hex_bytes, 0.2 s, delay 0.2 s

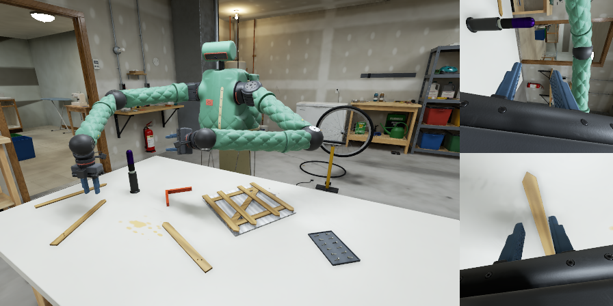R -601 452 873, 0 100 0, 100 0 -9, 38. L -275 266 970, -85 22 49, -4 -94 35, 46. Base. Camera 539, 0 31 95, 100 0 0

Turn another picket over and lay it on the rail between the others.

7958068708088017E7A8384F85C80372E8276F4959800800800
